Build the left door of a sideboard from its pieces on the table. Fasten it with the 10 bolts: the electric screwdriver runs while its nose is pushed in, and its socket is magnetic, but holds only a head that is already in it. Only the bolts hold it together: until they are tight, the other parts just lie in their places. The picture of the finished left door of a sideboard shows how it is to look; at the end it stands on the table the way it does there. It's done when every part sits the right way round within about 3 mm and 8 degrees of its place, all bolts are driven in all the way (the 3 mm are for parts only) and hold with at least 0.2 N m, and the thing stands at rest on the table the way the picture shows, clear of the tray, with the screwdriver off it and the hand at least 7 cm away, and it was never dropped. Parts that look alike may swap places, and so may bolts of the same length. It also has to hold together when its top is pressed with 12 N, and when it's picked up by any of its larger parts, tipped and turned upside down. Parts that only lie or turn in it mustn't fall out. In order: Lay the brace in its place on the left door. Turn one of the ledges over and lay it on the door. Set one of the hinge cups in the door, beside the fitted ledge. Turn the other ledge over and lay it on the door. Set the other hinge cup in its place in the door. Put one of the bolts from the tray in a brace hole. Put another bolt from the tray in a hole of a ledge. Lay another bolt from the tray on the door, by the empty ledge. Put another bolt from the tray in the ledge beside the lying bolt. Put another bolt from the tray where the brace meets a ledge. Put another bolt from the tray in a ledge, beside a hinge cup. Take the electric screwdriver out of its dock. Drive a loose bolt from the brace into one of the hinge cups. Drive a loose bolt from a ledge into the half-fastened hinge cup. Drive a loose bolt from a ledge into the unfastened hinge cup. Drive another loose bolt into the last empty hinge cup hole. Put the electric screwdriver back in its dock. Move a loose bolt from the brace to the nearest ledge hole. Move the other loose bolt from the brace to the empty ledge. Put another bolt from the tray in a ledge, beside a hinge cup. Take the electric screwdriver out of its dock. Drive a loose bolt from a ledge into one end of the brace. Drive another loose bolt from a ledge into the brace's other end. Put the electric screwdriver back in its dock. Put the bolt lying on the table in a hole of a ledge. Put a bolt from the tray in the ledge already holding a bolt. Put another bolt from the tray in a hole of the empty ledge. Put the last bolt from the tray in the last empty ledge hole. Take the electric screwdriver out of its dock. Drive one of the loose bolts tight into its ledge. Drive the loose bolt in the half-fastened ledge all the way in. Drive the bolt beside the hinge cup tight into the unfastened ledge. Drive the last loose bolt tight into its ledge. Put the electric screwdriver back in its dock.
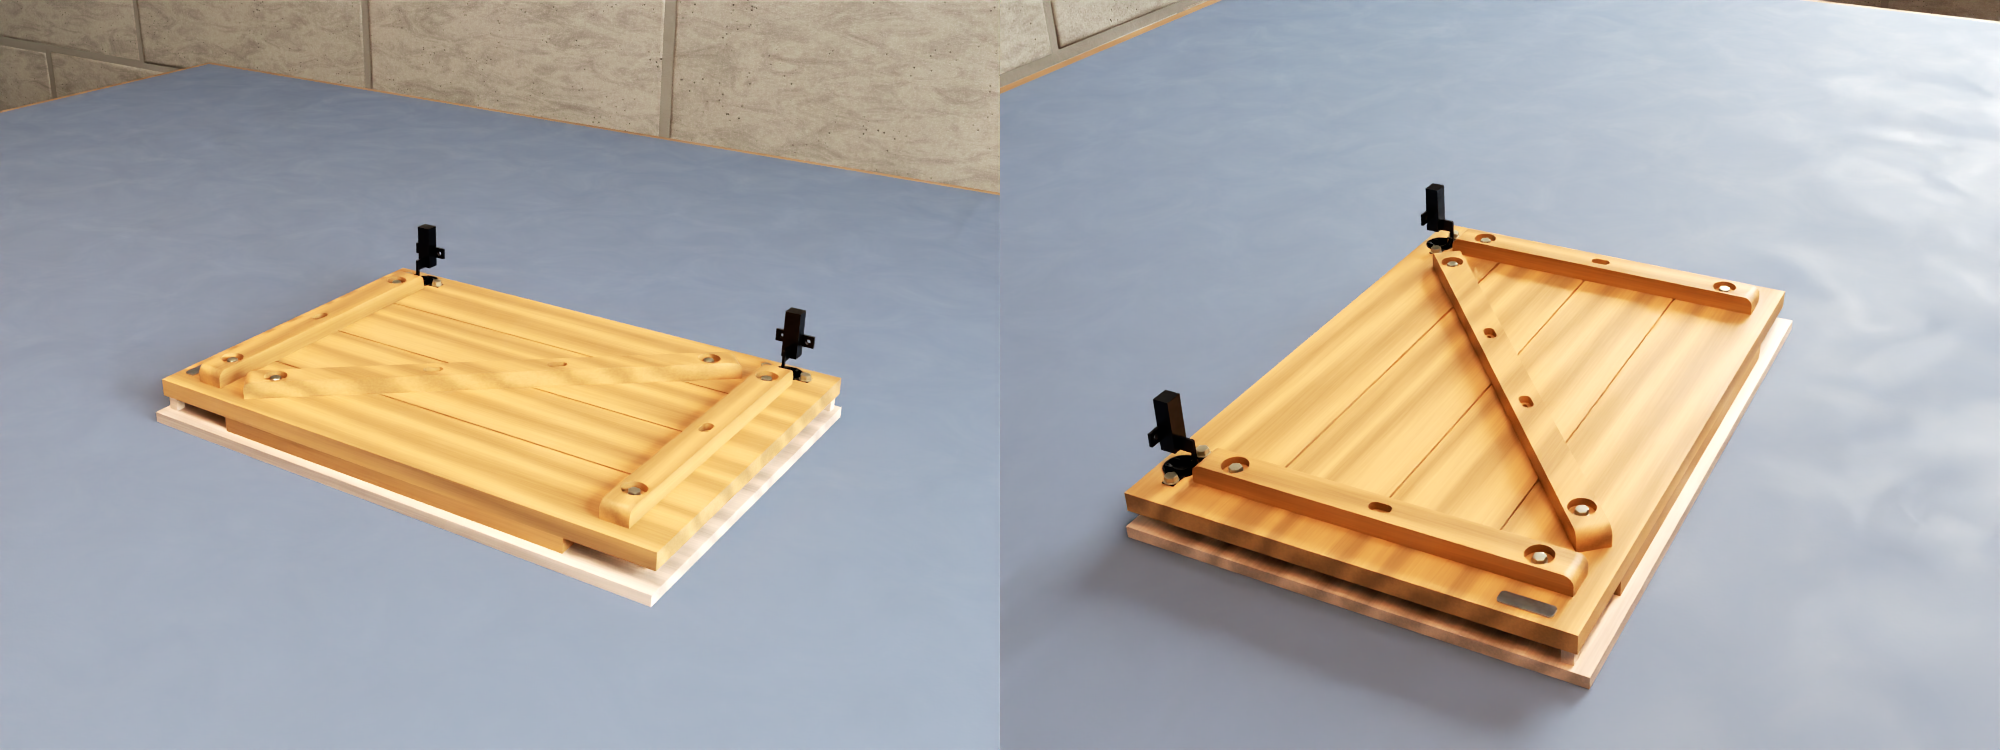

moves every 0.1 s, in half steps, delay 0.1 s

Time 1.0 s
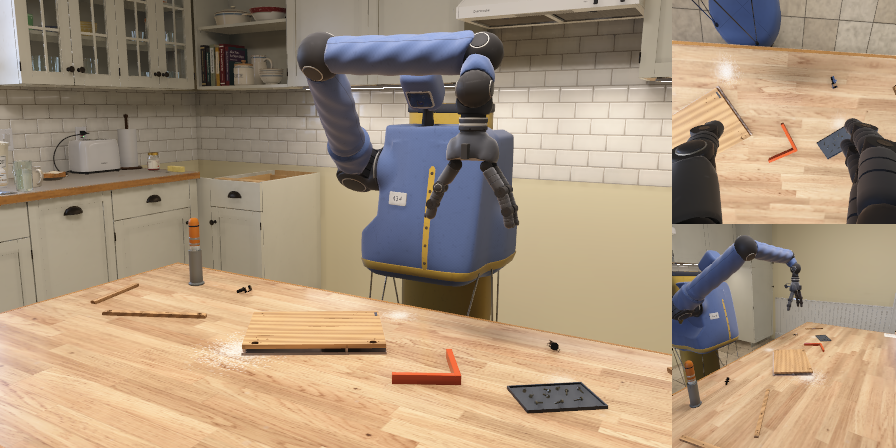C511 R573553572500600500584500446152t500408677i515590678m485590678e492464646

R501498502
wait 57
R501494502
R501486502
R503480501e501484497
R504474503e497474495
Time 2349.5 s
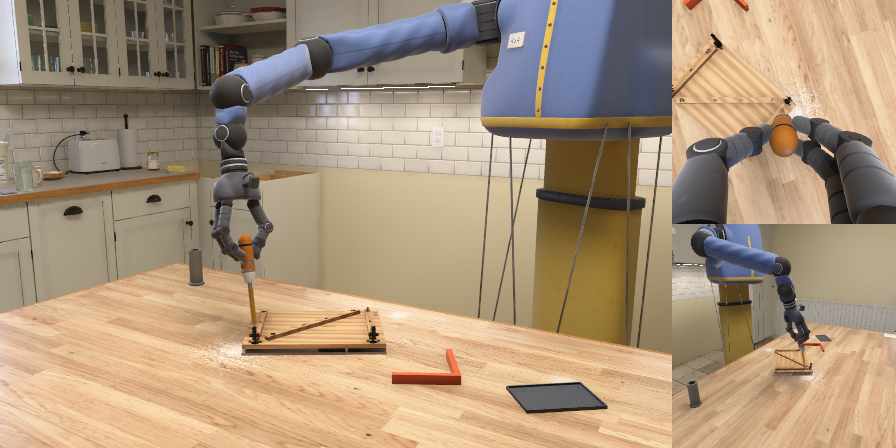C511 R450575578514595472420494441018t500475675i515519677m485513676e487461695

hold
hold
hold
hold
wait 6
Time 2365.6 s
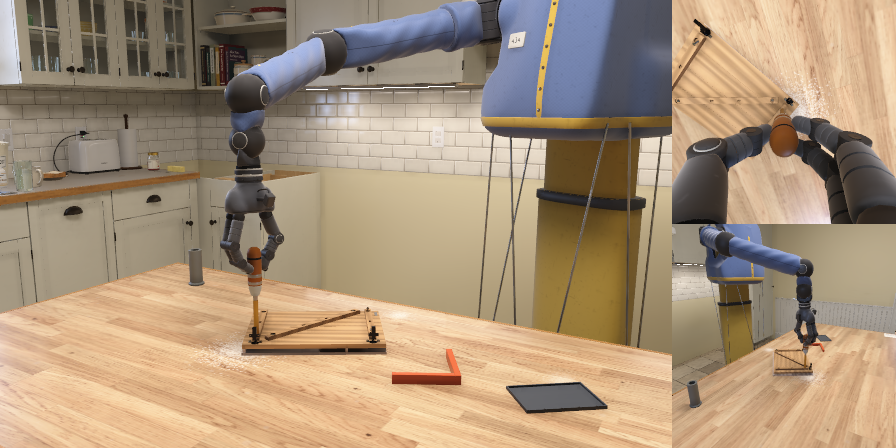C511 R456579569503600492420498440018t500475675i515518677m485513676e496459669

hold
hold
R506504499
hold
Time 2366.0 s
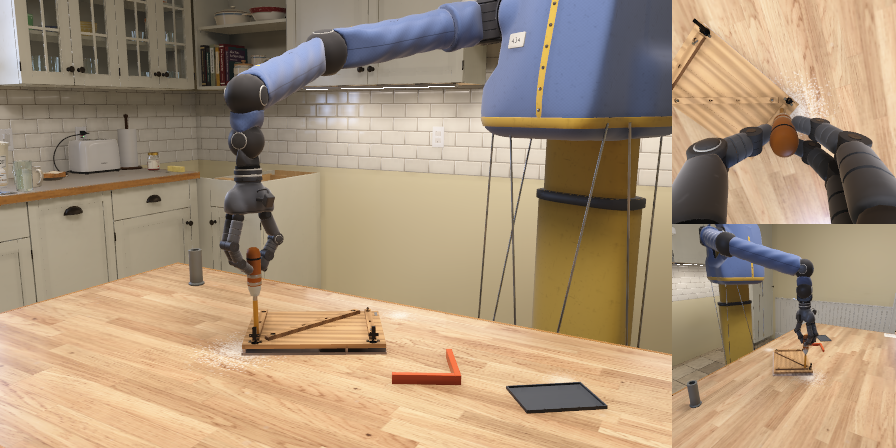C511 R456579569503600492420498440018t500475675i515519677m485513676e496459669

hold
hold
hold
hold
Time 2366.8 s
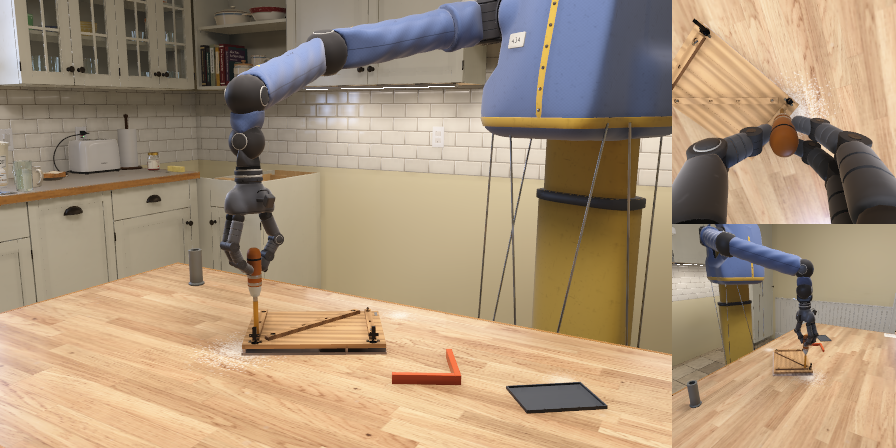C511 R456580568503600493420498440018t500475675i515519677m485513676e496459669

R504504501
hold
hold
R506504502
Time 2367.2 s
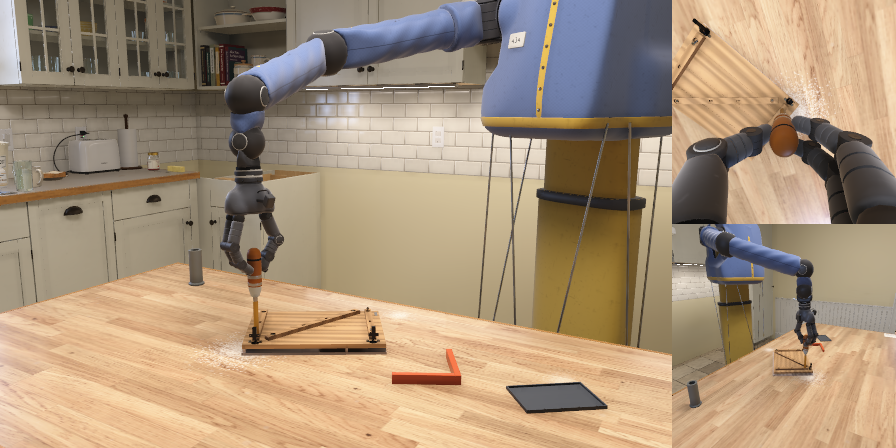C511 R456580569503600492420498440018t500475675i515519677m485513676e496459669

hold
hold
hold
hold
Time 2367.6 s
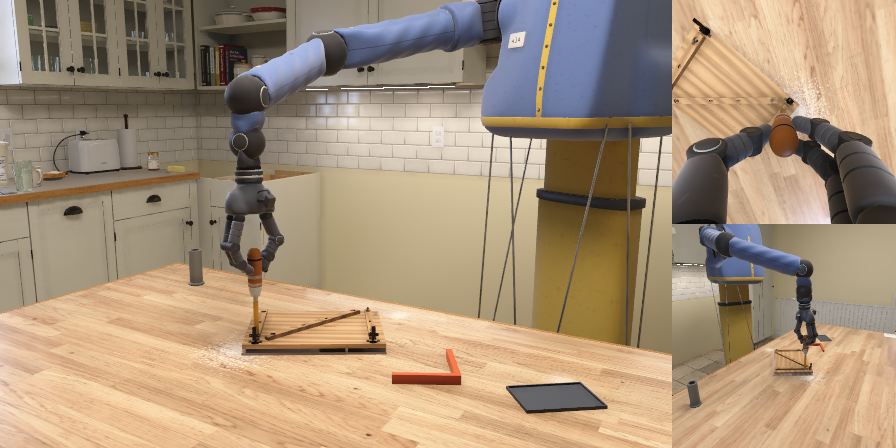C511 R456580569503600492420498440018t500475675i515518676m485513676e496460669

hold
hold
hold
R504504501m500494498
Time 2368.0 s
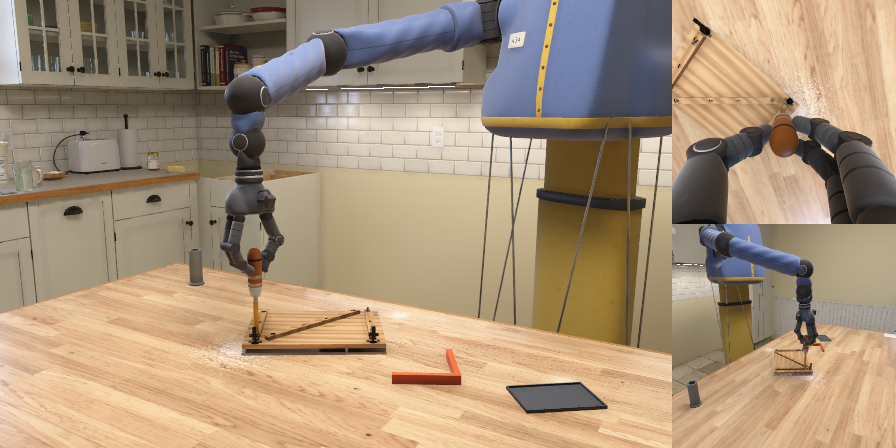C511 R456580569503600492420498440018t500475675i515518676m485513676e496460669

hold
hold
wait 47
R504502501500498500500
R504500498500490500500
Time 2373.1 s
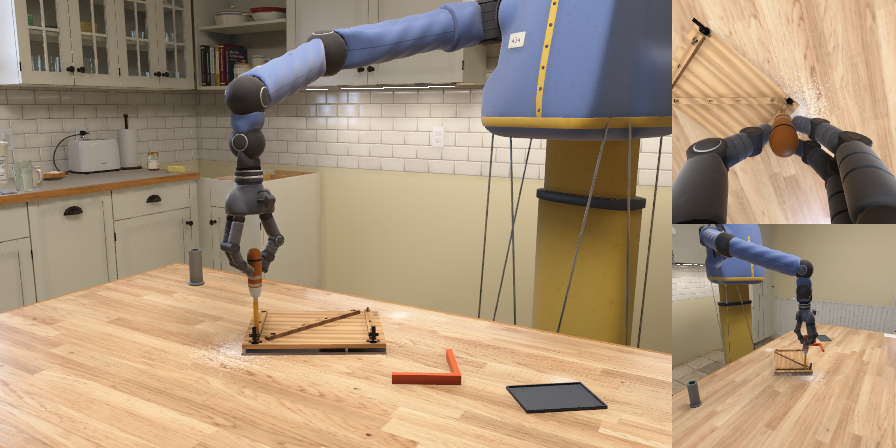C511 R456580569503600492420498440018t500475675i515519676m485513676e496460669

R504498498500484500500
R504496498500484500500
R504496501500488500500
R503496500
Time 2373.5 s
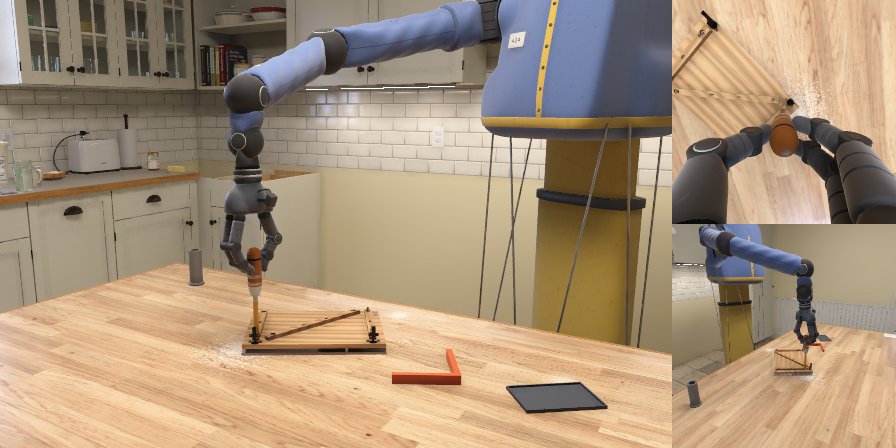C511 R456580568504600493427498432018t500475675i515519677m485513676e496459668

R502496501500500500500
R503494502500506500500
R504494501500512500500
R503494500500516500500
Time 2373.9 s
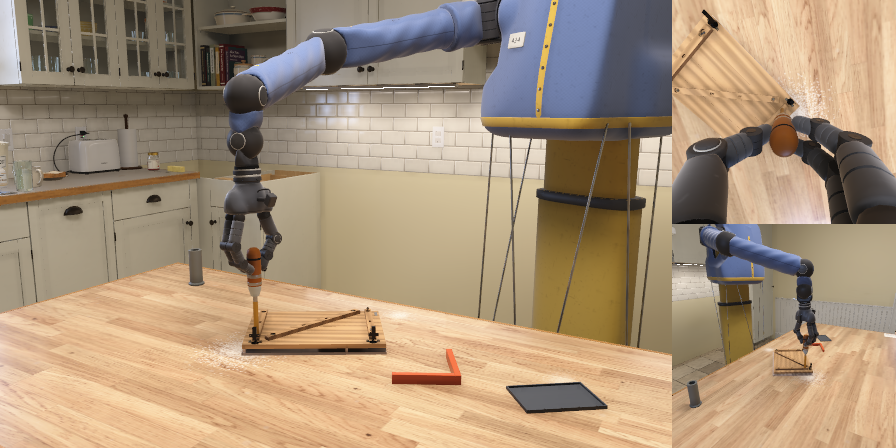C511 R456579569504600493425498434018t500475675i515519677m485513676e496459669

R504492498500514500500
R504492498500504500500
R504492498500494500500
R504492501499488502500
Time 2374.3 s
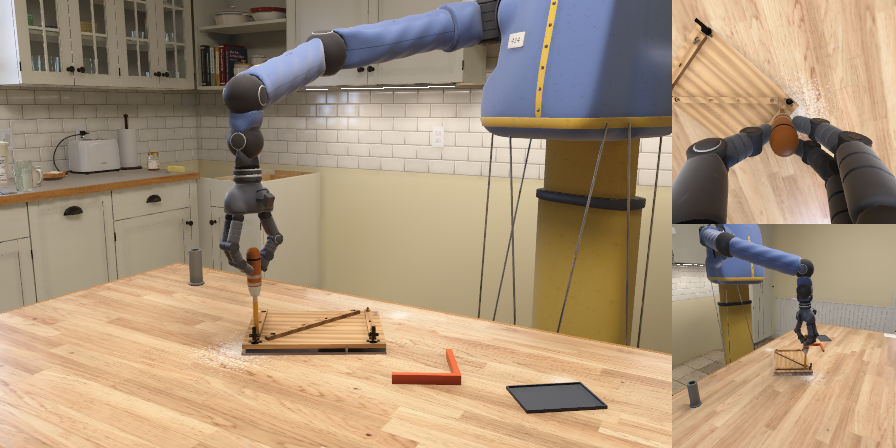C511 R456579568504600492421498439018t500475675i515519677m485513676e496459669

R506492502499490502500
R505492504500498500500
R503494502500506500500
R503496500500508500500
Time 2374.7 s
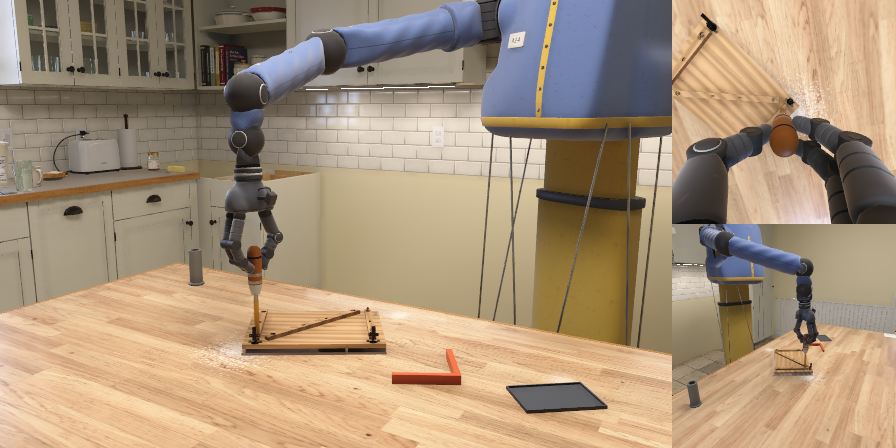C511 R456579569503600492424498435018t500475675i515519677m485513676e496459669

R504496498
R504496498
hold
hold
hold
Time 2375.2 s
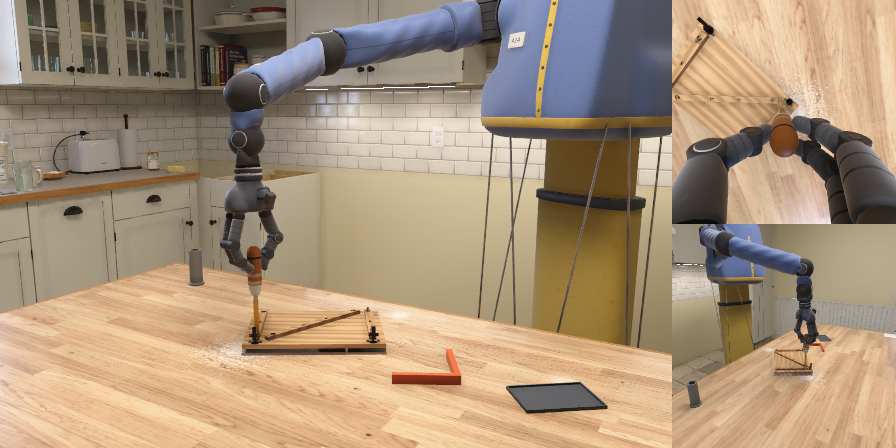C511 R456579568503600492422498437018t500475675i515519677m485513676e496459669

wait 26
Rm500494497
hold
hold
Rm500494498
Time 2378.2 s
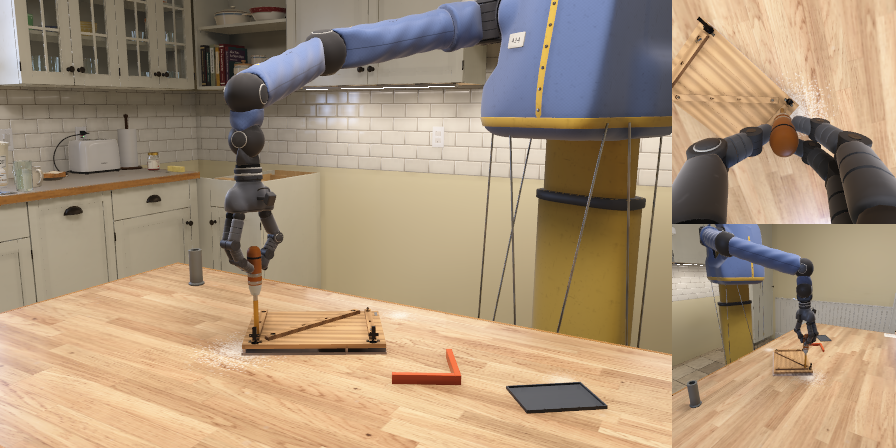C511 R456579568503600492422498437018t500475675i515519677m485513676e496459669

hold
hold
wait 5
R503486500
R502476501
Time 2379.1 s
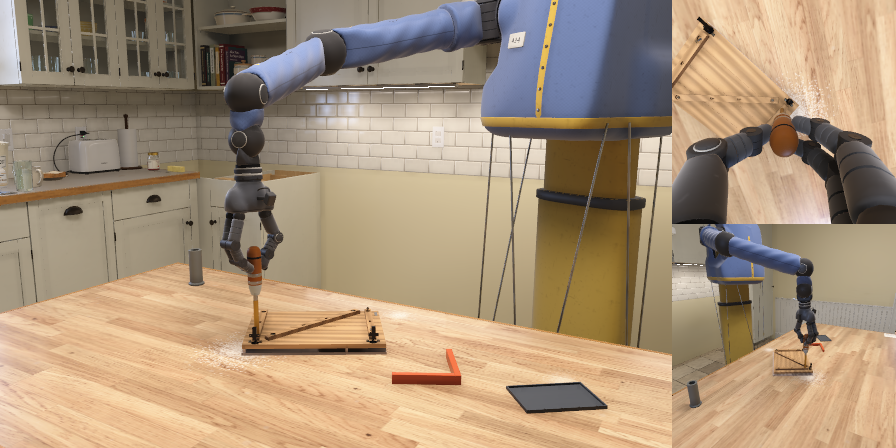C511 R456579568503600492422498437018t500475675i515519677m485513676e496459669

R499468504
R498468509
R498476506
R502488501
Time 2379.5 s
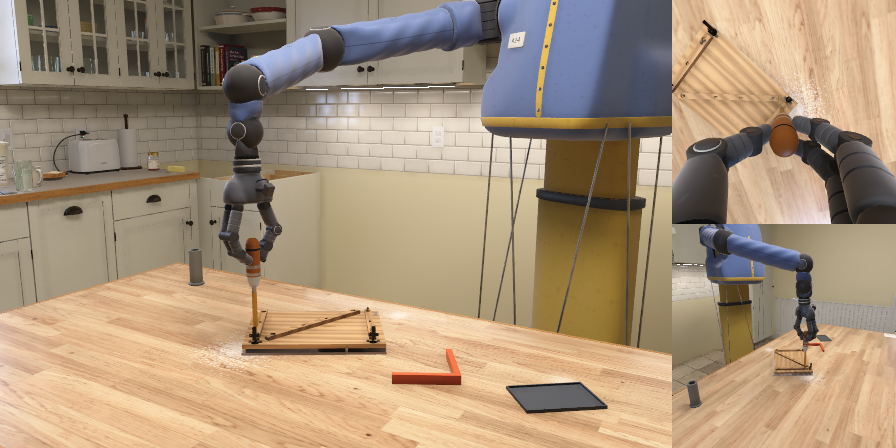C511 R455574569503600492422497437018t500475675i515519677m485513676e494456672

hold
hold
hold
hold
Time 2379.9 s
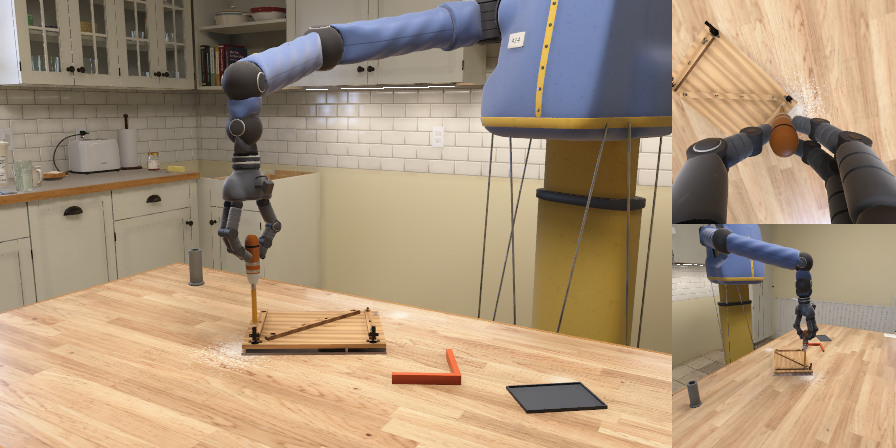C511 R455573570503600492422498437018t500475675i515519677m485513676e494456672

hold
hold
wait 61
R508494503500502500500e501498496
R517494514496504499500
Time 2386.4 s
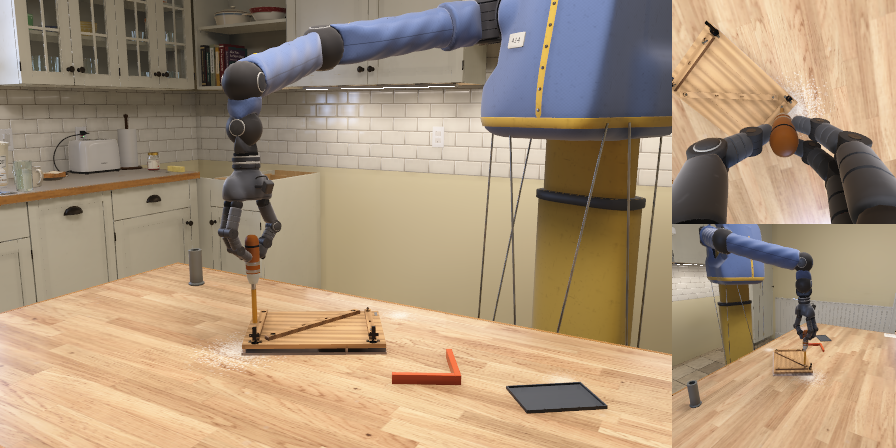C511 R455573570503600492422498437018t500475675i515519677m485513676e494456672

R529494528487508497500e471508574
R544494540480512497500e463514614
R557496548477514494500
R567500554473516492500
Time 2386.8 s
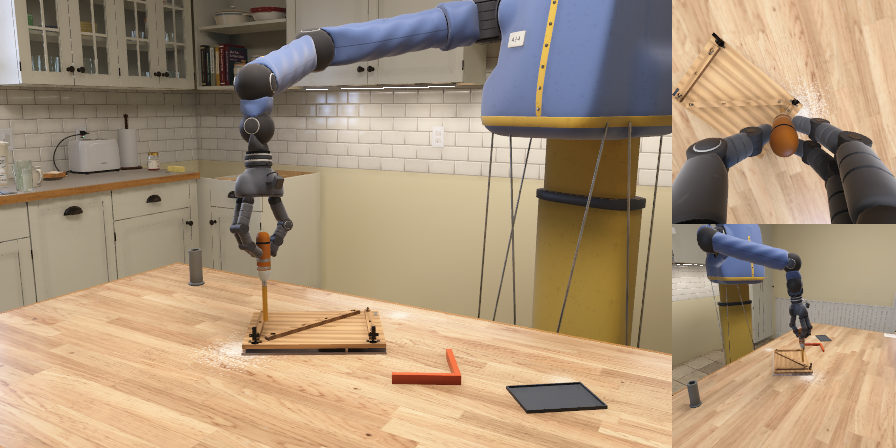C511 R462572576504598482418492444018t500475675i515519677m485513676e488456688

R569502555470518489500e483550653
R574506559469518488500
R575508560467518487500
R579510561466518485500e518564657
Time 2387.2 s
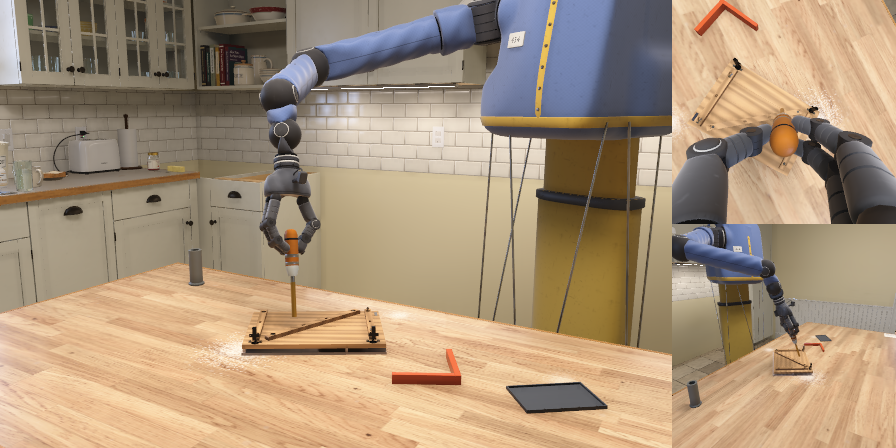C511 R477574587506592461410487457018t500475675i515519677m485513676e484466721

R584512562466518485500
R585516560465516483500e541562645
R584520559465516483500
R579526555465516480500
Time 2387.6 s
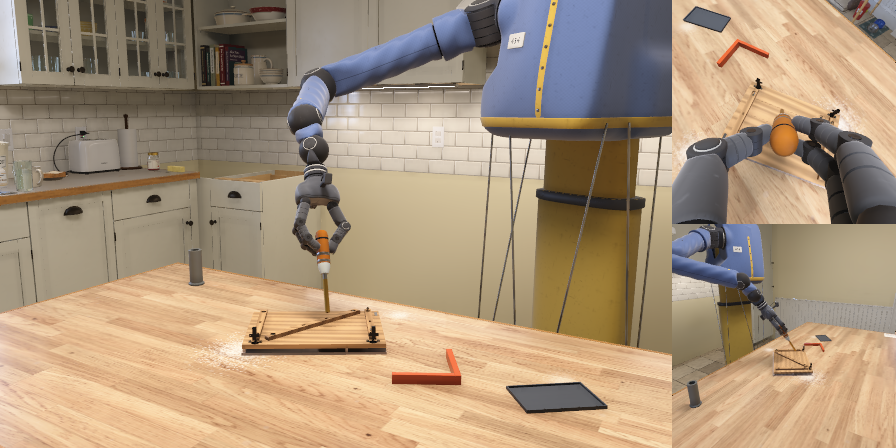C511 R492576599508581441405488471018t500475675i515519677m485513676e489479754

R573532550465516480500e560558614
R554528541470512484500
R539522528476508488500
R532516515485504493500
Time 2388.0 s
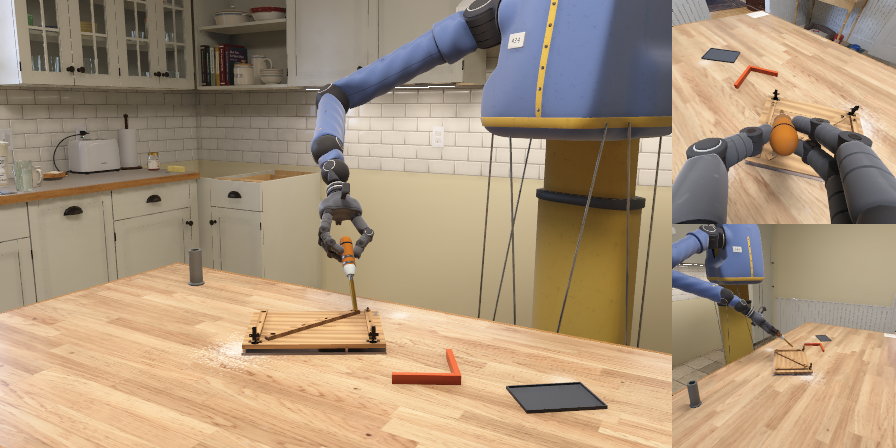C511 R508583609510562422401497485018t500475675i515519677m485513676e501490777

R531508507492502497500
R524510499
R515518497
R508512496
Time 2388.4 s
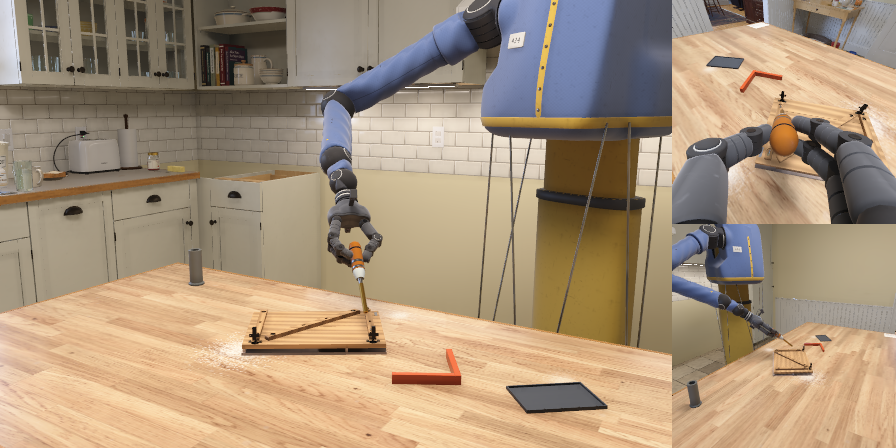C511 R513586611510559420401499487018t500475675i515519677m485513676e505495781

hold
hold
hold
hold
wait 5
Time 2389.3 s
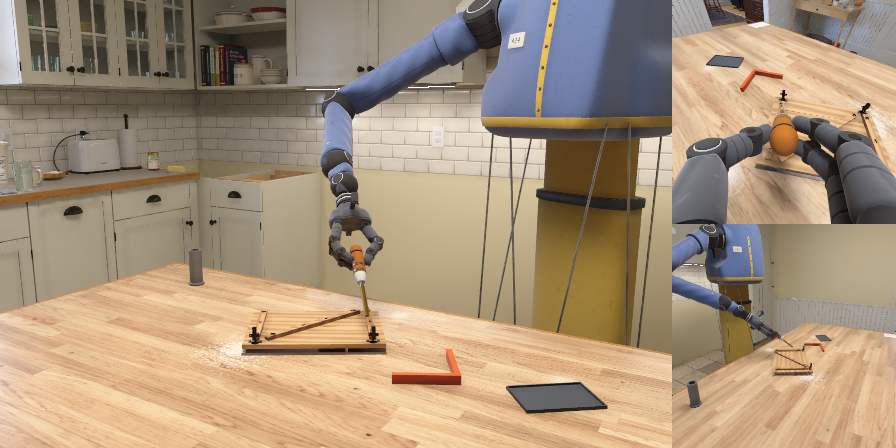C511 R514588610510558419401499486018t500475675i515519677m485513676e505496781

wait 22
R504498495499494507500
R503500490498486516500
R505502484496478525500e488494480
R506504479494472533500
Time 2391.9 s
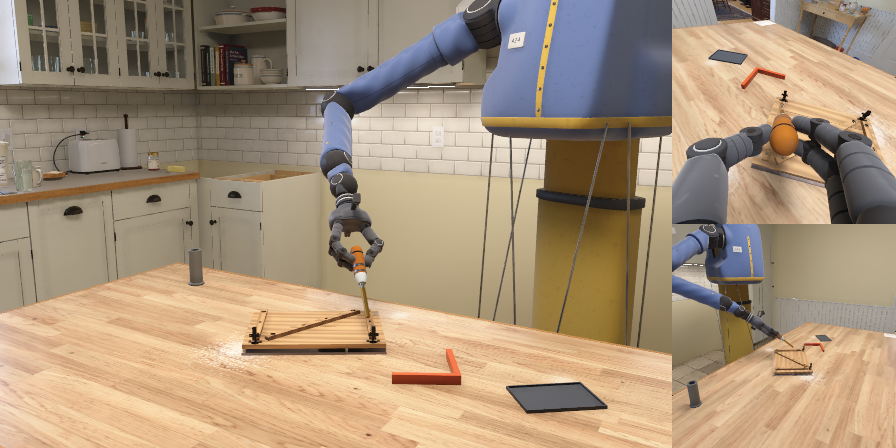C511 R514588609511558419402493481018t500475675i515519677m485513676e505496780

R506506477491468537500
R505508478493468535500
R502506484495474529500
R503500487495482522500e489492481
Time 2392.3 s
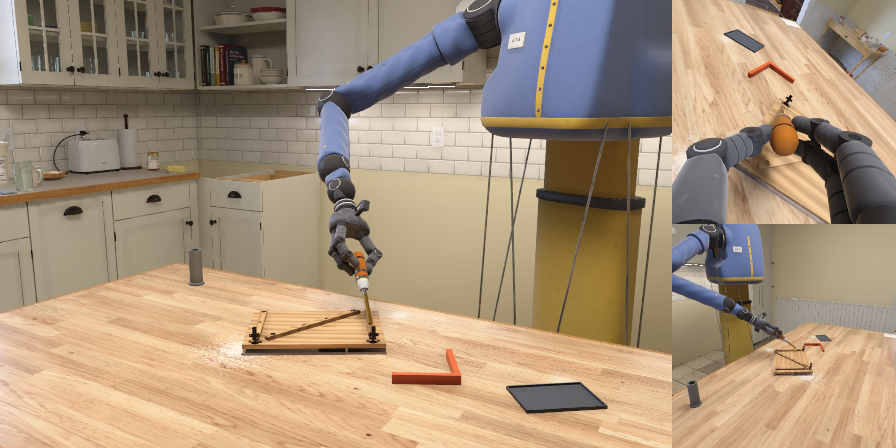C511 R514591604515557419416464459018t500475675i515519677m485513676e502495774

R505500494
R502496497
R503496500500500500500
hold
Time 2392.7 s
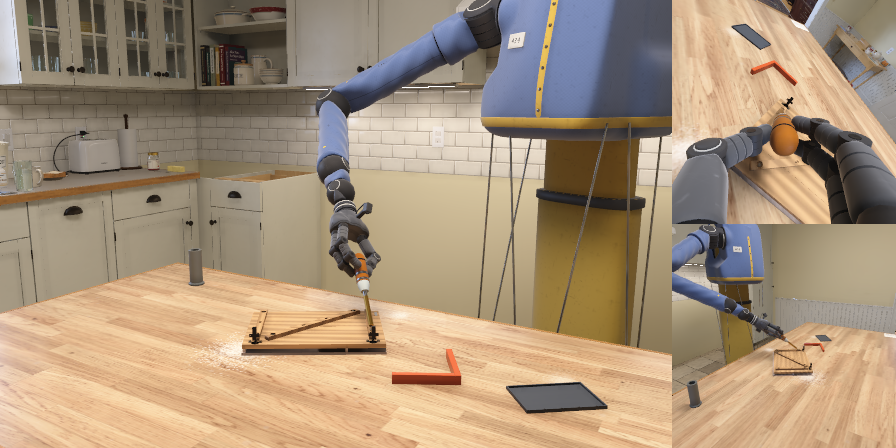C511 R515591603515557420421458455018t500475675i515519677m485513676e501495771

hold
hold
Rm500493497
hold
hold
hold
hold
Rm500494498
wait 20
R501498498
R501500496
R502500494
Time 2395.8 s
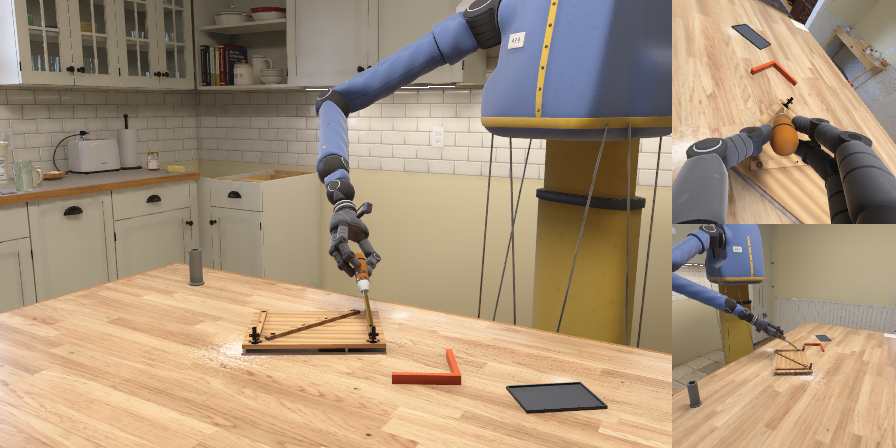C511 R515591603516557420421458455018t500475675i515519677m485513676e501495771

R502500494
R502500494
hold
R502498497
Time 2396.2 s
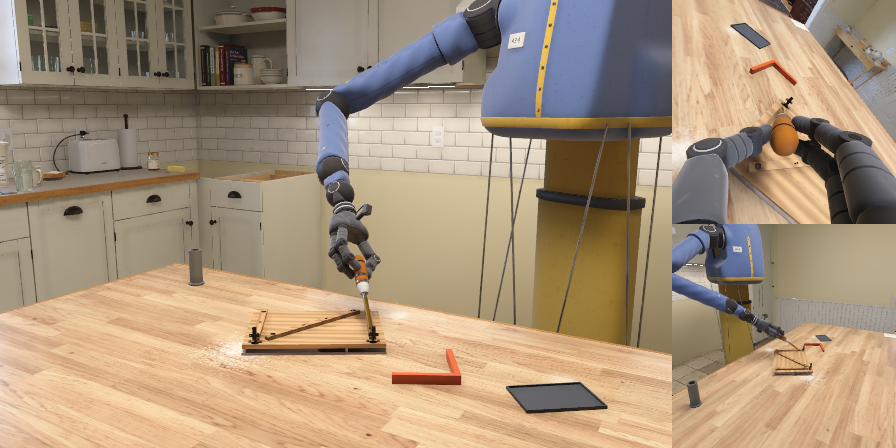C511 R514592601516557420421458455018t500475675i515519677m485513676e501495770

R502500497
R504500495
R504500495
R504500495
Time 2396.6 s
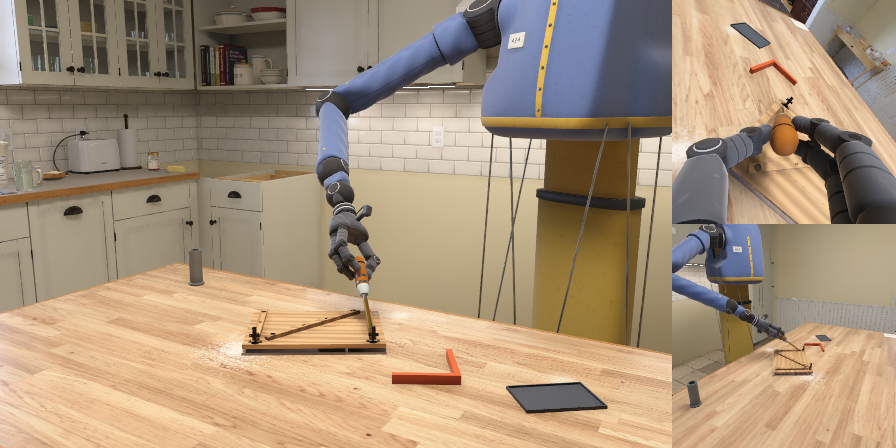C511 R514593601516557420421458455018t500475675i515519677m485513676e501496769

R502500497
R503496500
hold
hold
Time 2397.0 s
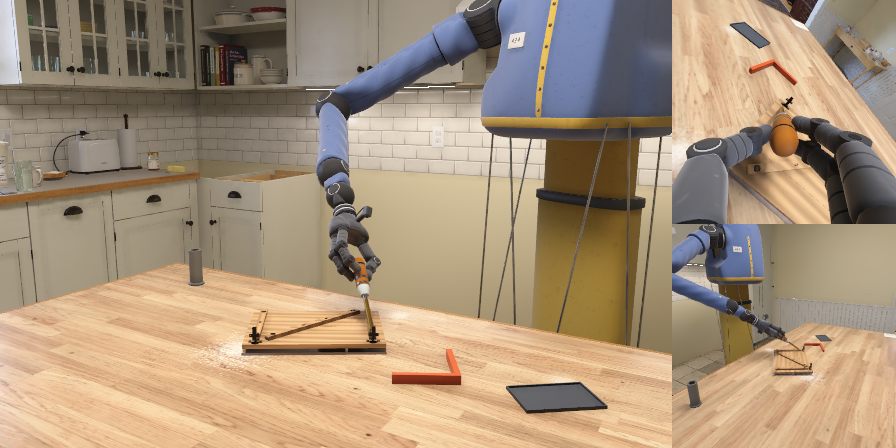C511 R514593601516557419421458455018t500475675i515519677m485513676e501496769

hold
hold
hold
hold
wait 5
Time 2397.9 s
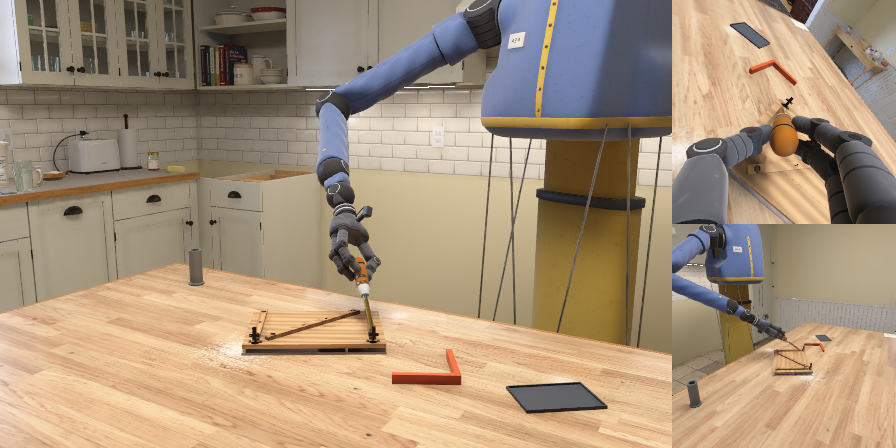C511 R514593600516557419421458455018t500475675i515519677m485513676e501496769

hold
hold
hold
hold
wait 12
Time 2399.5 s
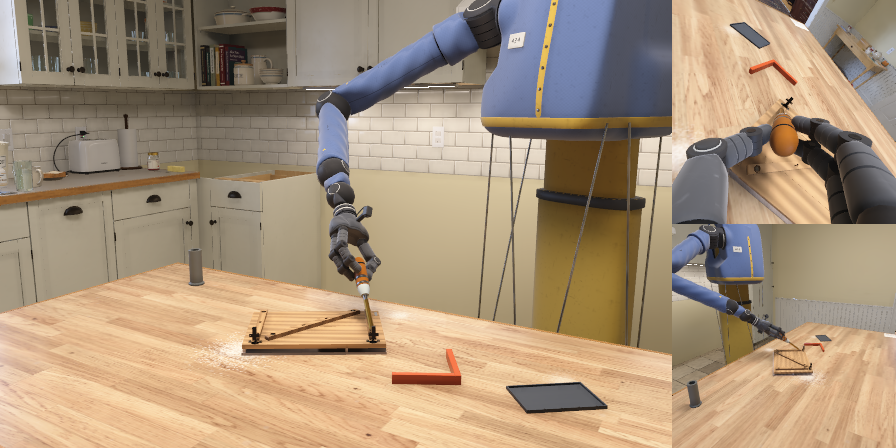C511 R514593600516557419421458455018t500475675i515519677m485513676e501496769

hold
hold
Rm500493497
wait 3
R502496504
R503490510
R501484518
R498478532502500501500
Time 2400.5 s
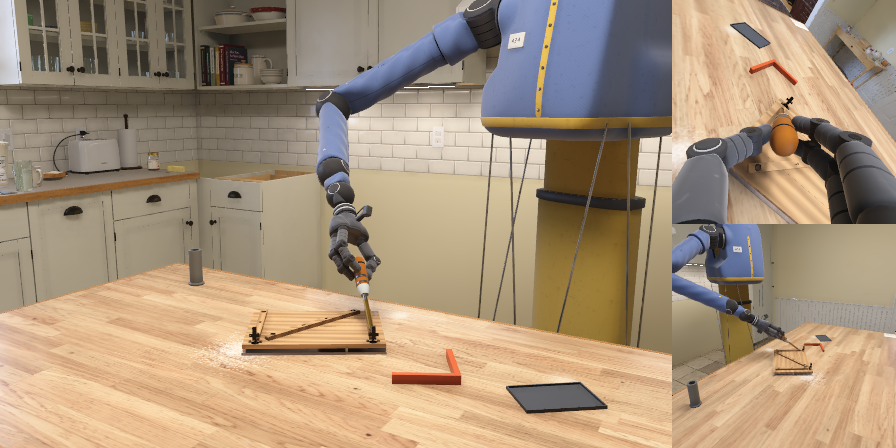C511 R514592601516557420421458455018t500475675i515518677m485513676e501496770

R496476537
R495478535
R497482526
R498490512
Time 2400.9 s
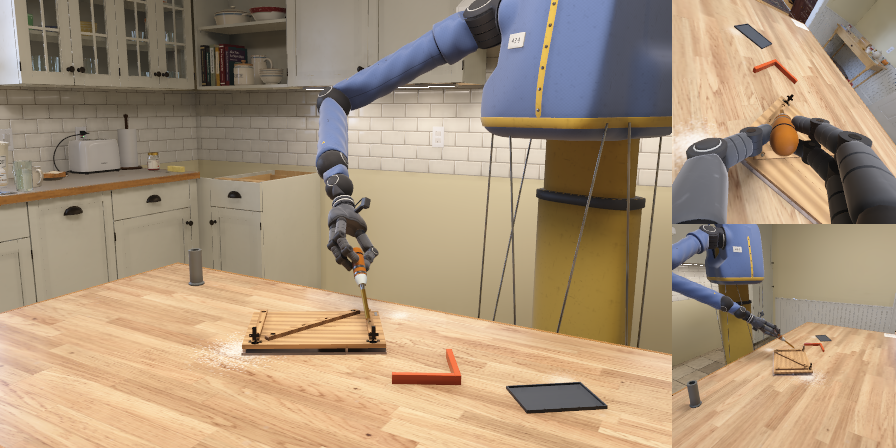C511 R513589608515558420421458455018t500475675i515518677m485513676e501492777

hold
hold
hold
hold
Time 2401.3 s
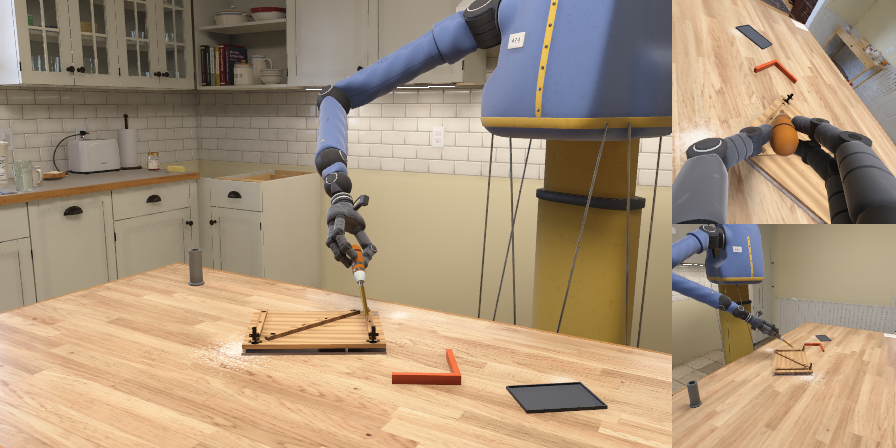C511 R513587610515558420421458455018t500475675i515518677m485513676e502491778

hold
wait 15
Rm500494498
hold
Rt500519493
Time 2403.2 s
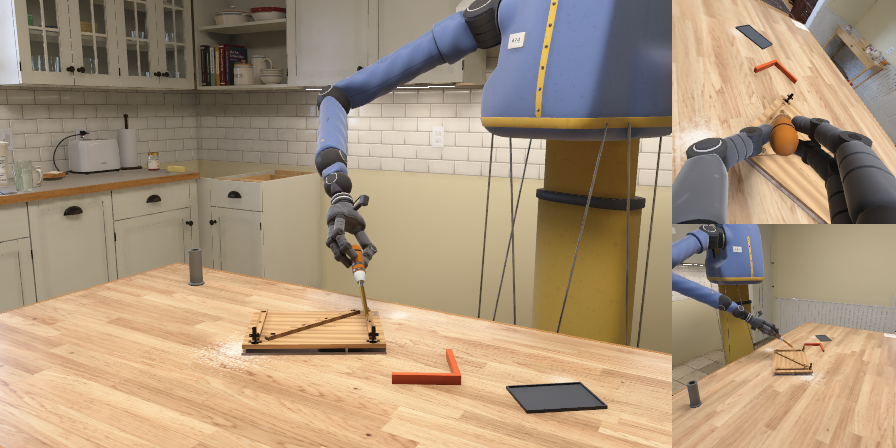C511 R513587610515558420421458455018t500475675i515518677m485513676e502491778

hold
hold
hold
hold
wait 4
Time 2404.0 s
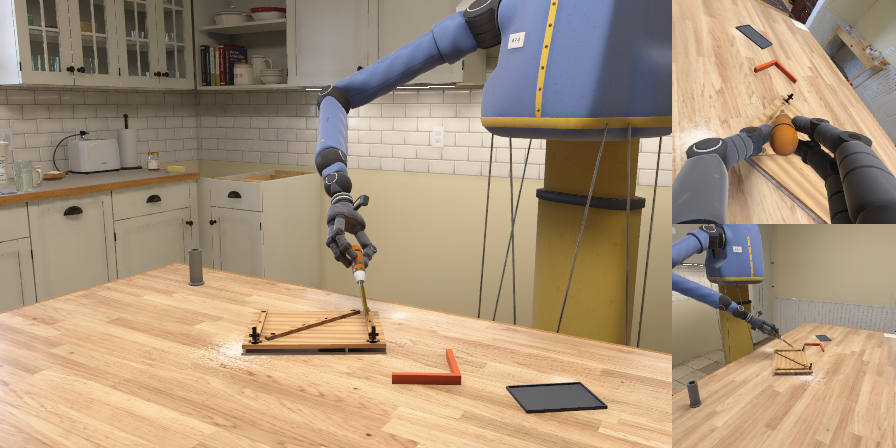C511 R513587610515558420421458455018t500475675i515518677m485513676e502491778

hold
hold
hold
hold
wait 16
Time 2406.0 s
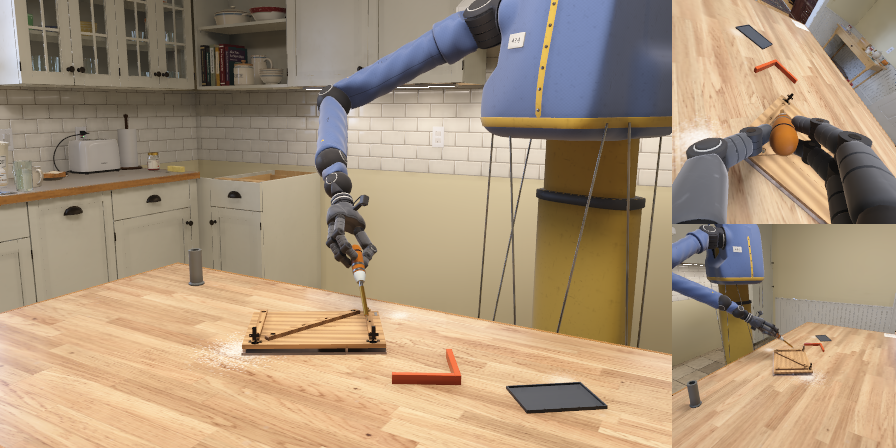C511 R513587610515558420421458455018t500475675i515518677m485513676e502491778

hold
hold
hold
hold
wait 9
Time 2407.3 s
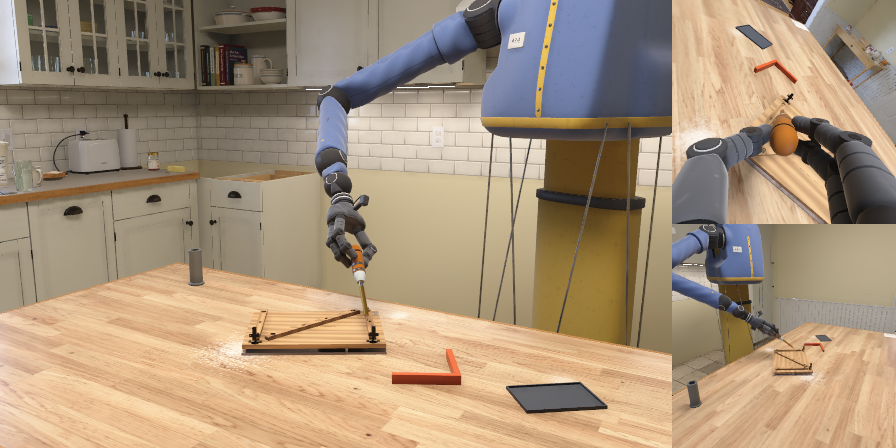C511 R513587610515558420421458455018t500475675i515518677m485513676e502491778

hold
hold
hold
hold
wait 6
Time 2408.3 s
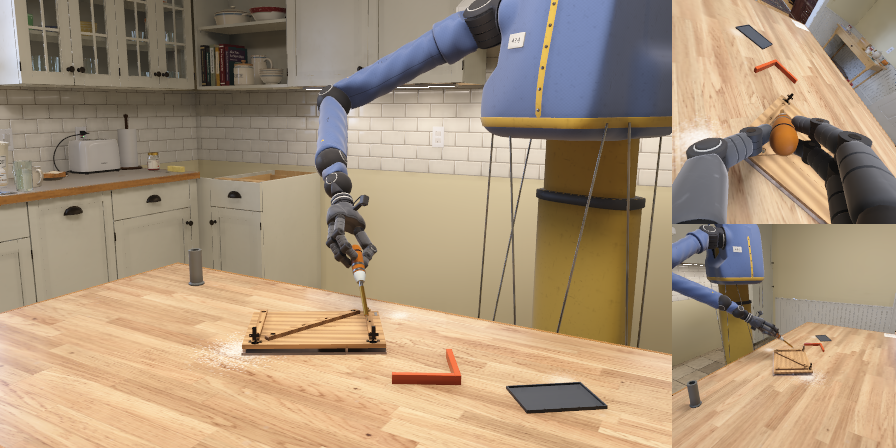C511 R513587610515558420421458455018t500475675i515518677m485513676e502491778

hold
hold
hold
hold
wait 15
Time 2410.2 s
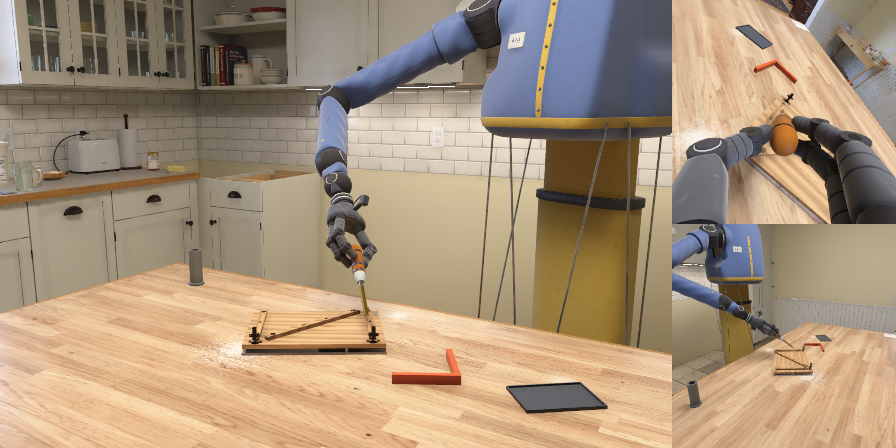C511 R513587610515558420421458455018t500475675i515518677m485513676e502491778

hold
hold
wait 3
R503490492503500502500
R504482483511498506500
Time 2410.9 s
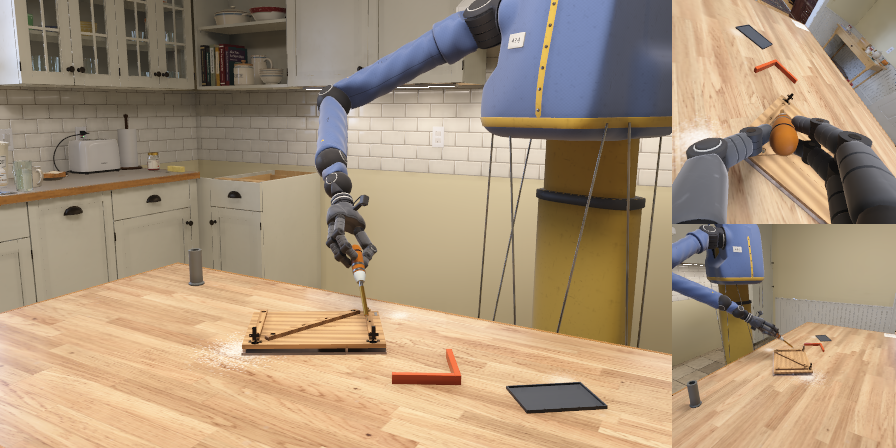C511 R513587610515558420421458454018t500475675i515518677m485513676e502491778

R506470467519494508500e466470447
R510460452528490510500
R510452436536486513500
R512452428540484514500
